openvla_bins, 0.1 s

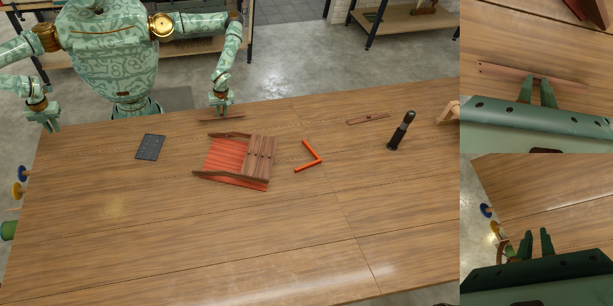R -696 -94 1260, 0 65 76, 99 -13 11, 17. L -39 -185 1510, 0 65 76, -99 13 -11, 17. Base. Camera 1068, 0 -64 -77

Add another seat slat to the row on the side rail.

128 128 128 128 128 128 39 128 122 119 128 120 119 0 128 128 128
